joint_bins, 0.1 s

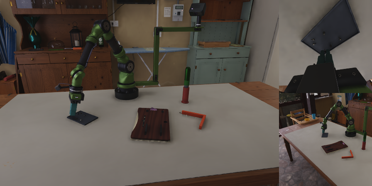R joints 52 29 9 113 -32 32 -139, 290 -321 34, 8 -23 -97, 96 30 1, 6. Camera 1257 -93 507, -92 14 -36, 15 99 0

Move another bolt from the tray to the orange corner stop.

120 127 128 126 126 133 134 39
